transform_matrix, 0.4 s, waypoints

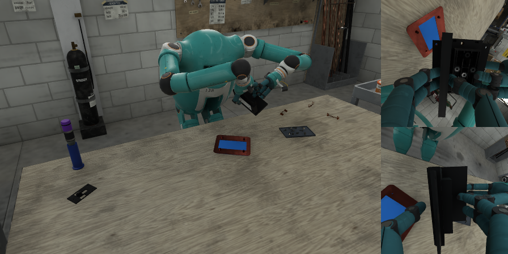R 463 -31 229, -50 50 -71, 0 82 57, 62, tips 0 -41 145, 12 39 146, -12 39 146. L 435 40 204, 0 -83 -56, 45 -50 74, 7, tips 0 11 144, 12 -12 146, -12 -13 146. Base. Camera 1363 -690 664, -81 35 -47, 41 91 -3
right matrix: -0.868 0.002 -0.497 0.463 -0.283 0.819 0.498 -0.031 0.408 0.573 -0.710 0.229; gripper: 0.062; thumb: 0.000 -0.041 0.145; index: 0.012 0.039 0.146; middle: -0.012 0.039 0.146
left matrix: 0.895 0.446 0.001 0.435 0.249 -0.498 -0.831 0.040 -0.370 0.744 -0.556 0.204; gripper: 0.007; thumb: 0.000 0.011 0.144; index: 0.012 -0.012 0.146; middle: -0.012 -0.013 0.146
base: 0.000 0.000 0.000

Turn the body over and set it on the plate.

right matrix: -0.879 -0.019 -0.476 0.498 -0.277 0.834 0.478 -0.085 0.387 0.552 -0.738 0.279; gripper: 0.098; thumb: 0.000 -0.059 0.145; index: 0.012 0.058 0.146; middle: -0.012 0.058 0.146
left matrix: 0.865 0.502 0.004 0.437 0.331 -0.564 -0.757 0.035 -0.378 0.656 -0.653 0.204; gripper: 0.000; thumb: 0.000 -0.018 0.126; index: 0.012 0.013 0.133; middle: -0.012 0.011 0.134
